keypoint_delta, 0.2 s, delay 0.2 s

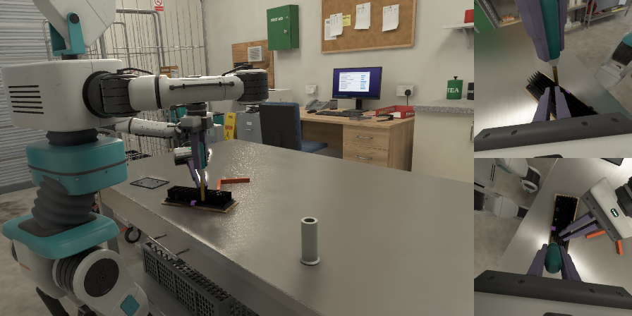R -139 312 1177, 0 100 0, 44 0 90, 30. L -147 404 1224, 30 64 -71, -92 0 -39, 12. Base. Camera 472, -1 25 97, 100 6 0

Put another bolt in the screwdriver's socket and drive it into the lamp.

R499502500513499527487499473 L500502500499501501499501501 B500500500
